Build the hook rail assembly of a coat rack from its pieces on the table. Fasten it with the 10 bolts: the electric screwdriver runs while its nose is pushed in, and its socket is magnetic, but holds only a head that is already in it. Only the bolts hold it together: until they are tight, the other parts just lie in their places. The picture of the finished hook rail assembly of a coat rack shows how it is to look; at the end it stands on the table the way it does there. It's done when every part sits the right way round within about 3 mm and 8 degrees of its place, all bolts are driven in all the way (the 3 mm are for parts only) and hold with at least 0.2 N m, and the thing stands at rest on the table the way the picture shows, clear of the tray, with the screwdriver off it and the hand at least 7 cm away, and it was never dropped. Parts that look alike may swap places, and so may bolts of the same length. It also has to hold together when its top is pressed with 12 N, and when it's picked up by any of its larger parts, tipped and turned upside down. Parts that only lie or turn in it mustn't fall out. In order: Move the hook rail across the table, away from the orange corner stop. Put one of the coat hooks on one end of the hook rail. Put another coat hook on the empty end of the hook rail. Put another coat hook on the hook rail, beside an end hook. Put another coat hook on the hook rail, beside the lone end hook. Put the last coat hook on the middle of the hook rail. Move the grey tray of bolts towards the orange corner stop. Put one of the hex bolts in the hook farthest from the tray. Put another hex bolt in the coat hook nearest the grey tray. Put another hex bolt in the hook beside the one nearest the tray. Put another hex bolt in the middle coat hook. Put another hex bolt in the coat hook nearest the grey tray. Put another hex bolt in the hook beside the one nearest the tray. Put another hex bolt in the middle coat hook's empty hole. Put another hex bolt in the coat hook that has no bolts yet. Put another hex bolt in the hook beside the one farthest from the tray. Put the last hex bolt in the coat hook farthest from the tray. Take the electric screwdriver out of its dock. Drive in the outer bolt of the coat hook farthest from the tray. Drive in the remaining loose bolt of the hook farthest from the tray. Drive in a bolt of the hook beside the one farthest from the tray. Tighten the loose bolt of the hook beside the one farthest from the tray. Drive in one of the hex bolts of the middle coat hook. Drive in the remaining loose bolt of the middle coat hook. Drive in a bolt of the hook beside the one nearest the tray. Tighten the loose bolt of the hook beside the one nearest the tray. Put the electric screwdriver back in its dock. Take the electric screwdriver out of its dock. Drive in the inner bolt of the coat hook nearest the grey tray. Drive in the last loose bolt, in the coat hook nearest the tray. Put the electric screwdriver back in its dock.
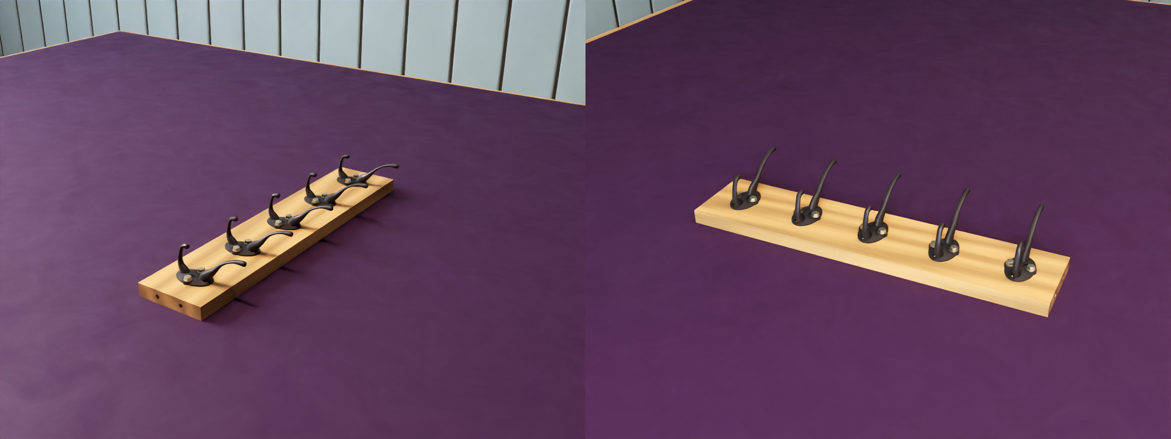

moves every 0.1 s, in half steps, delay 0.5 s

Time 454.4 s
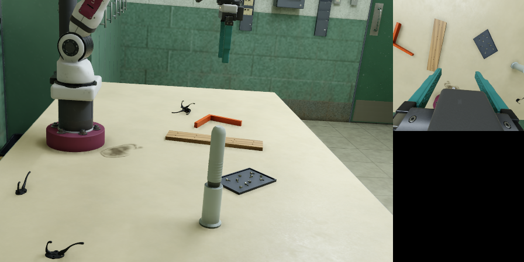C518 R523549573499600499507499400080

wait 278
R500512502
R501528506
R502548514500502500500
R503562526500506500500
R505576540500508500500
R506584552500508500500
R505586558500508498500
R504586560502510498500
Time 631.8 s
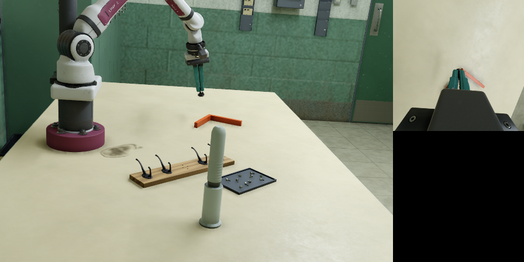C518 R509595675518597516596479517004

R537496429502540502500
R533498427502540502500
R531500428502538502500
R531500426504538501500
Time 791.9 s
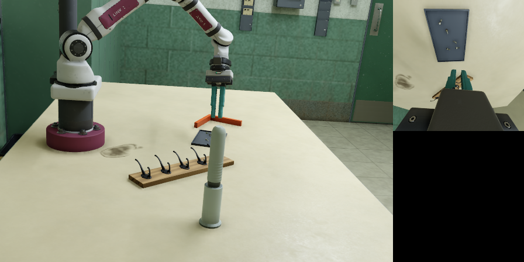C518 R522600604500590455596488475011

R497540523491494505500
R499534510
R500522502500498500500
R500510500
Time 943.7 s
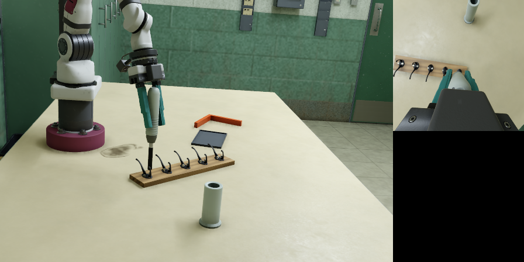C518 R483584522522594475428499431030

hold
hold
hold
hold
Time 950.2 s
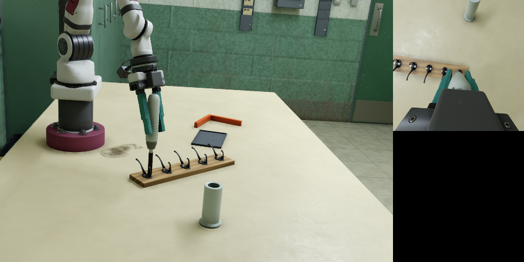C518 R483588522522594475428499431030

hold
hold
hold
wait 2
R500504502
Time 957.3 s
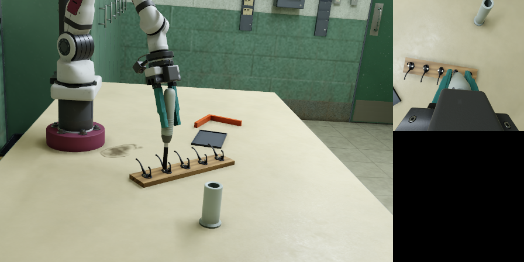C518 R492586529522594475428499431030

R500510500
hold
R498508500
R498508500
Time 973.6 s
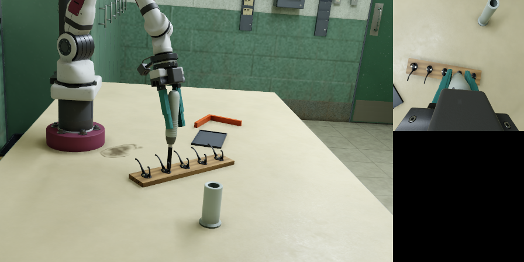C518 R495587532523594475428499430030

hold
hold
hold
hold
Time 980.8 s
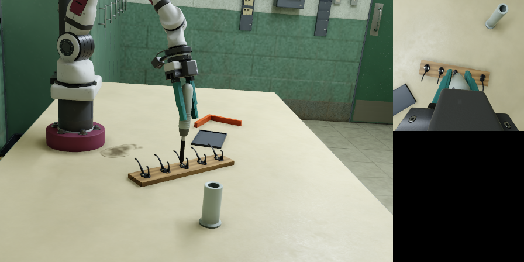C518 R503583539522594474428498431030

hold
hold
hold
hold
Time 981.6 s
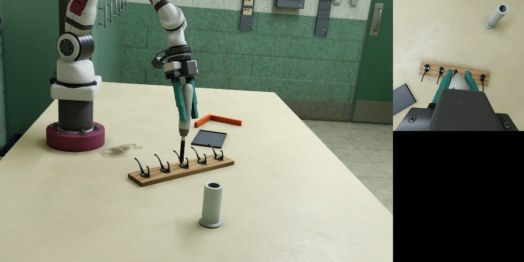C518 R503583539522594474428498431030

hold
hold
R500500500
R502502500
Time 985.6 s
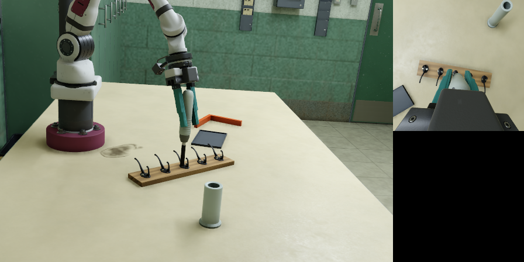C518 R504587539522594474428498431030

hold
hold
hold
hold
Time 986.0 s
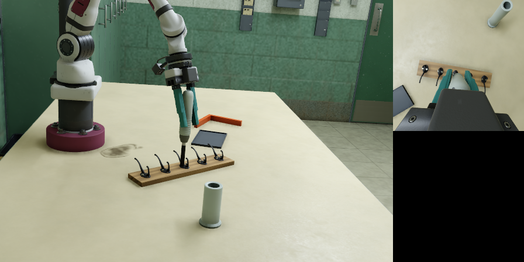C518 R504587539522594474428498431030

hold
hold
hold
hold
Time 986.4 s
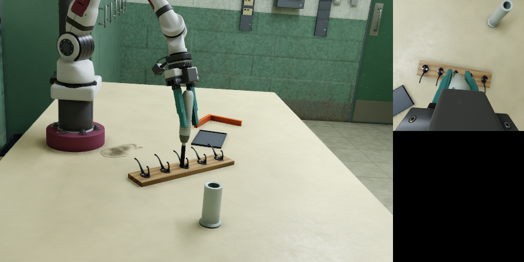C518 R504588539522594474428498431030

hold
hold
hold
hold
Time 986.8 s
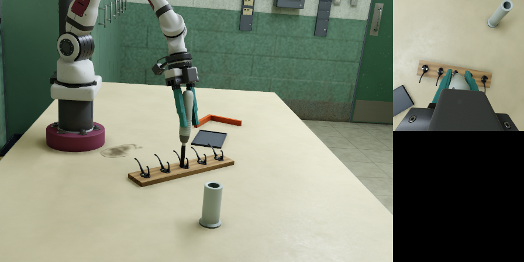C518 R504588539522594474428498431030

hold
hold
hold
hold
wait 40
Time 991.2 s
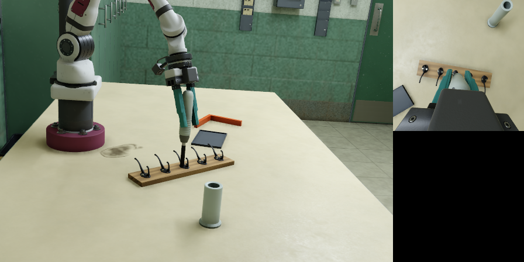C518 R504588539522594474428498431030

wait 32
R498502498502500498500
R496496497503500496500
R491496493507500491500
R485498490512500486500
R480500486516502482500
R480502484516502482500
R478504485516500482500
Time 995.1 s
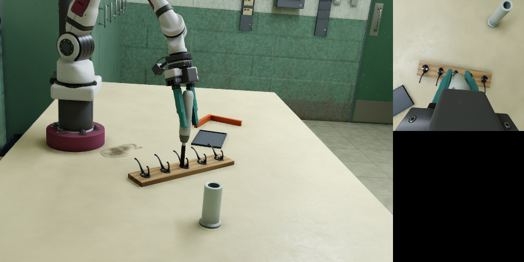C518 R504587539522594474428498431030

R478506483516500482500
R479506480516500482500
R480508482512500486500
R482508486509500489500
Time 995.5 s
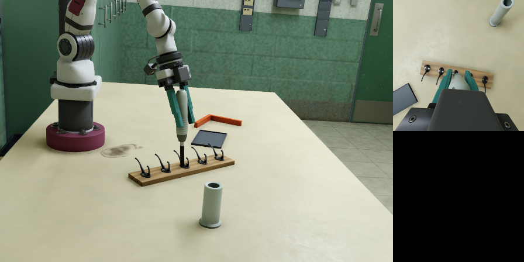C518 R501586537532593482429512431029

R487506490509500489500
R491500493505500493500
R496492499
R501484508497500504500
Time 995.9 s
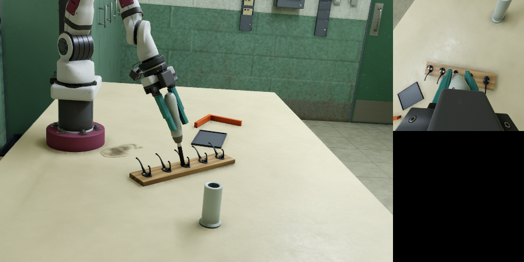C518 R496587533546589494432531434030

R508482517493500509500
R515482524488500516500
R524484529485500522500
R532488530483498522500
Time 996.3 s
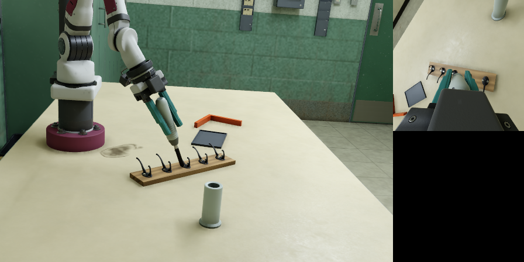C518 R493588530553585499434540436030

R536492530482500520500
R535492526482500520500
R533492522482500520500
R528494515486500516500
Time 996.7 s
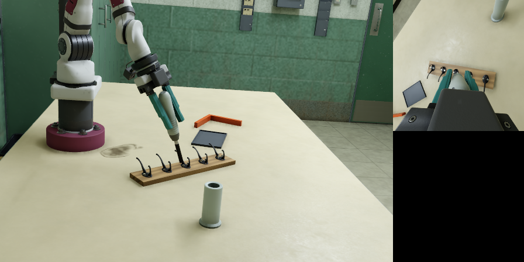C518 R495585534547588494432532434030

R521498507491502509500
R510498503495502505500
R504500501498500500500
hold
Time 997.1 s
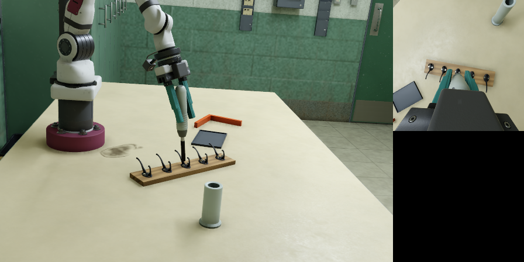C518 R502584540531593482429511431030

hold
hold
hold
hold
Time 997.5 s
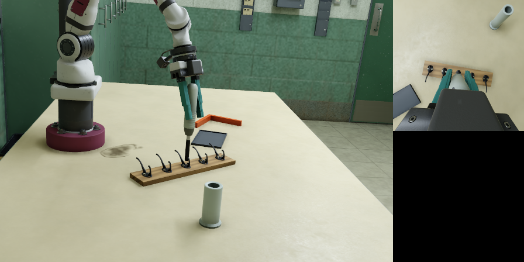C518 R507583542523594475428499431030

hold
hold
hold
hold
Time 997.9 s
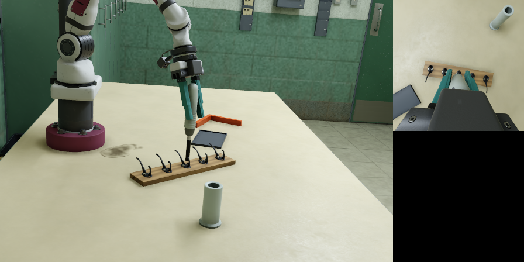C518 R507583542524594474428499431030

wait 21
R502500500
R504502500
R502504502
R502504502
R500506502
R500506500
R500506500
R500506500
R500508500
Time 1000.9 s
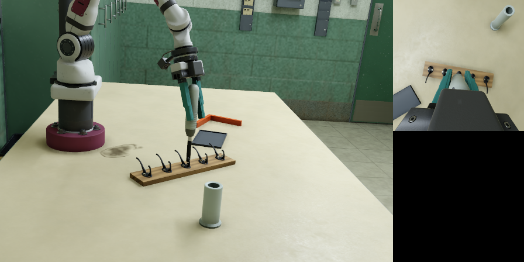C518 R508584542524594474428499431030

R500510500
hold
R498508500
R500508500
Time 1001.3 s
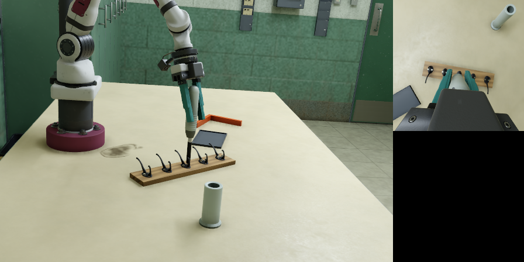C518 R508585542523594474428499431030

R500510500
R500510500
R498510500
hold
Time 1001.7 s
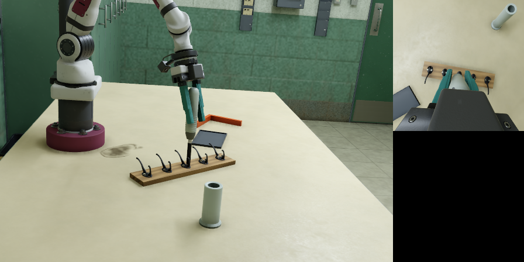C518 R508586542524594474428499431030

R498510500
hold
hold
hold
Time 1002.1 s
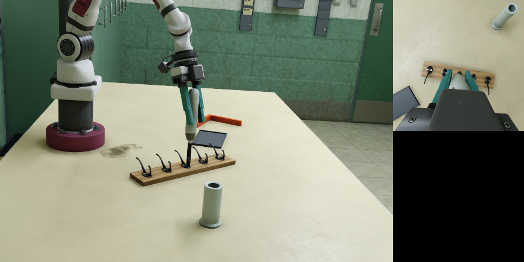C518 R508586542523594474428499431030

hold
hold
hold
hold
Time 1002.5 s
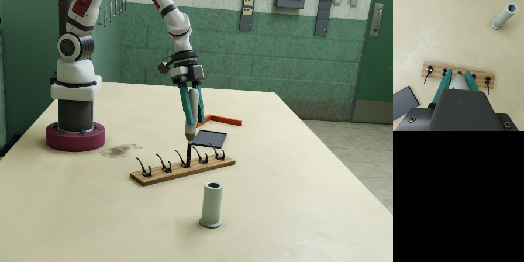C518 R508587542524594474428499431030

hold
hold
hold
hold
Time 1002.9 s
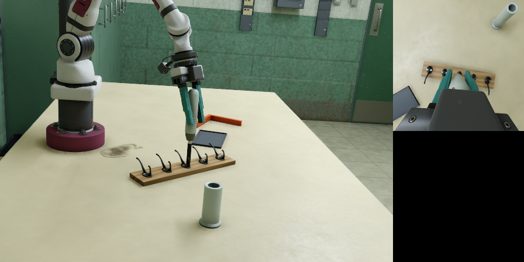C518 R508587542524594474428499431030

hold
hold
hold
hold
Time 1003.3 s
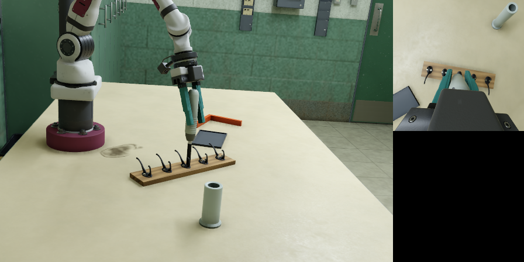C518 R508587542524594474428499431030

hold
hold
hold
hold
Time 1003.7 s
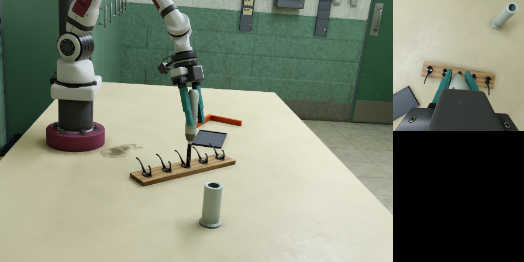C518 R508587542524594474428499431030

hold
hold
hold
hold
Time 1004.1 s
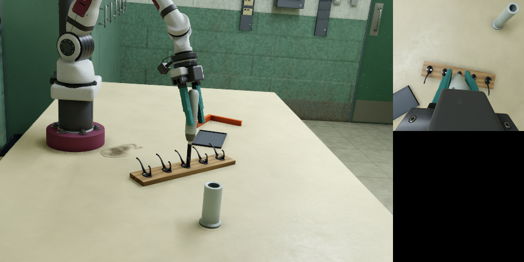C518 R508587542524594474428499430030

hold
hold
hold
hold
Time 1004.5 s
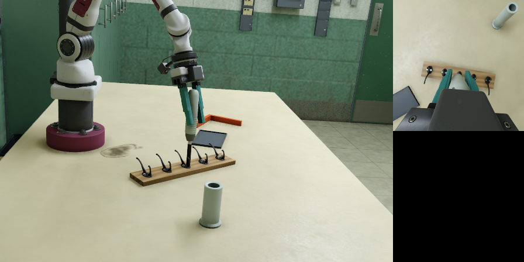C518 R508587542524594474428499431030

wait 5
R500504502500500502500
R505500505499500504500
R509500509497500506500
R514502514494498513500
R518502518490498515500
R521504520486500516500
R523506519486500516500
R523506519486500518500
R522508517488498516500
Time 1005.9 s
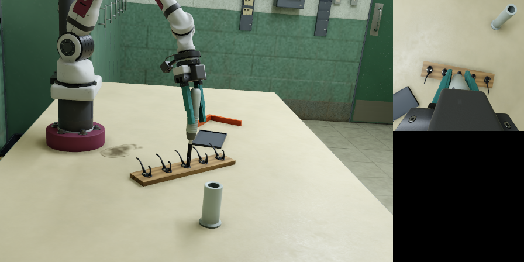C518 R509586543520594472428495431030

R522508513488498514500
R519506510489500511500
R515504508491500509500
R511500507493498505500
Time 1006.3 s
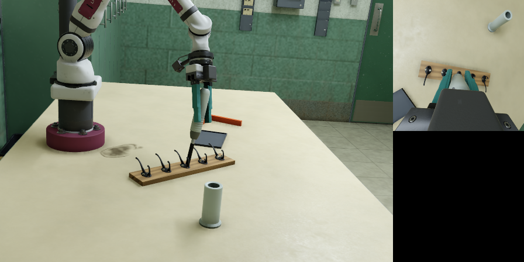C518 R513587547507592461430477433030

R504492503494498503500
R498484498500500498500
R493480495507500491500
R491478493514500482500
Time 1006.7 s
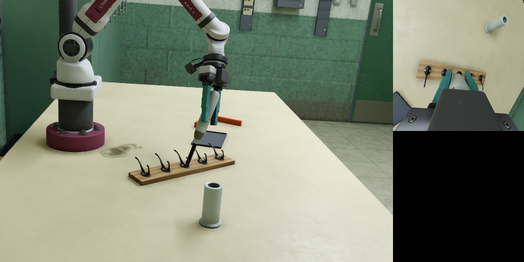C518 R517589550494588453434461436030

R493480495517502478500
R494484499521502475500
R496490500521500475500
R498496500521500475500
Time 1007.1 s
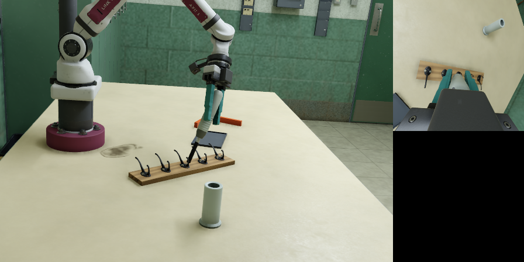C518 R518588551493586450435458437030

R498496502517500478500
R500496502514498484500
R502496502507498491500
R502500500504500498500
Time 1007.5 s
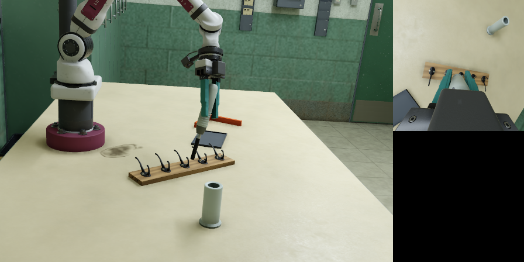C518 R517584549507592461430476433029

R500498502
hold
R500498500
hold
